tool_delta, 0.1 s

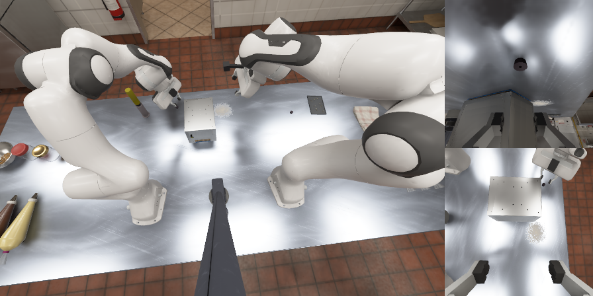R 61 564 542, -51 86 -4, -12 -3 99, 76. L -274 812 649, 52 83 -21, 39 -1 92, 38. Camera 889, 0 92 39, 100 0 0

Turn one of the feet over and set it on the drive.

R501500495500498500500 L509506509502502501500
